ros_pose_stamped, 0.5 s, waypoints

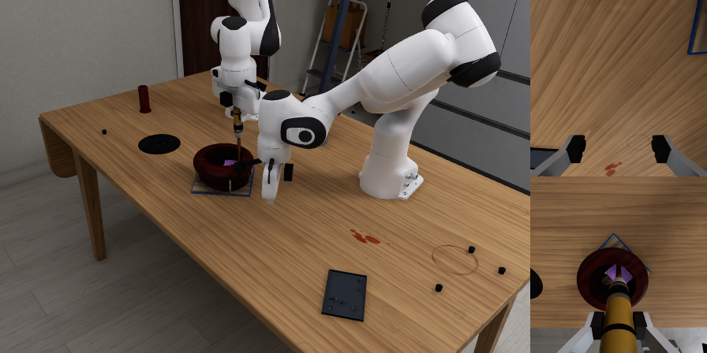R 384 20 225, -4 0 -100, 0 100 0, 30. L 467 276 114, 0 0 -100, -76 -66 0, 71. Camera 1236 1090 859, -57 -63 -53, -75 66 3
right_pose: {position: {x: 0.3843, y: 0.0195, z: 0.2251}, orientation: {x: -0.001, y: -1.000, z: -0.002, w: 0.019}}
right_gripper: {position: 0.0295}
left_pose: {position: {x: 0.4674, y: 0.2762, z: 0.1138}, orientation: {x: -0.910, y: 0.415, z: -0.001, w: 0.002}}
left_gripper: {position: 0.0706}

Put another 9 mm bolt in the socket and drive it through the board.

right_pose: {position: {x: 0.3843, y: 0.0083, z: 0.2258}, orientation: {x: 0.001, y: -0.999, z: -0.033, w: 0.018}}
right_gripper: {position: 0.0000}
left_pose: {position: {x: 0.4674, y: 0.2762, z: 0.1139}, orientation: {x: -0.910, y: 0.415, z: -0.001, w: 0.001}}
